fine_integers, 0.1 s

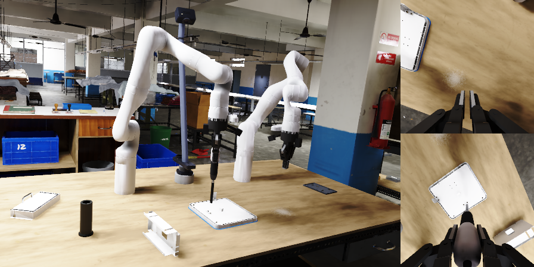R 424 -86 254, 1 1 -100, 87 -50 0, 34. L 420 287 201, 0 0 -100, -42 91 0, 8. Camera 1456 -725 551, -86 47 -18, 47 88 8
42353,-8583,25431,-27181,-15664,-163,3415,42003,28714,20122,6804,-30629,-15,799

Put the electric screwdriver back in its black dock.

42320,-10089,29207,-27082,-15839,-185,0,42017,28706,20107,6804,-30631,-12,900
